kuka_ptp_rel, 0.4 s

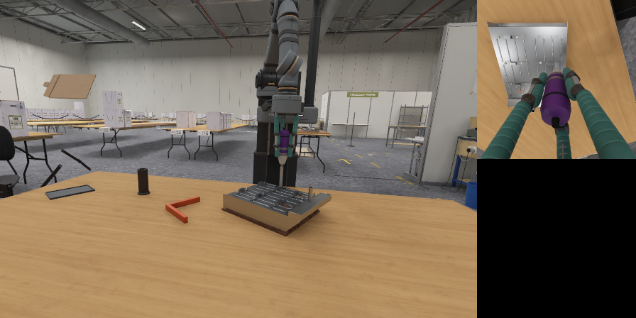R joints 16 -34 30 134 -6 19 -87, 468 37 957, -1 -1 -100, -98 -20 1, 36. Torso joints 859. Base. Camera 1294 29 1086, -97 -18 -19, -19 98 2

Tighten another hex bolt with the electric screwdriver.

PTP_REL {A1 -0.04, A2 0.05, A3 0.49, A4 0.13, A5 0.13, A6 -0.72, A7 0.23}
GRIP(0.4)
SET_torso({t1 4.6})
